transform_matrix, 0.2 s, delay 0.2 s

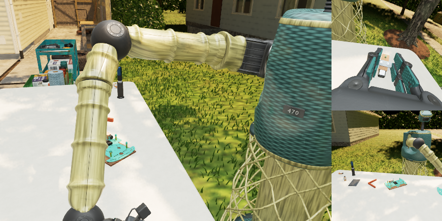R 664 -44 72, -62 68 -40, 74 67 1, 33. Base. Camera 983 183 599, -68 -61 -40, -68 73 3
matrix: -0.275 0.739 -0.615 0.664 0.286 0.674 0.682 -0.044 0.918 0.012 -0.396 0.072; gripper: 0.033
base: 0.000 0.000 0.000

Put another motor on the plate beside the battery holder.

matrix: -0.274 0.738 -0.617 0.663 0.285 0.675 0.681 -0.044 0.919 0.011 -0.395 0.157; gripper: 0.014
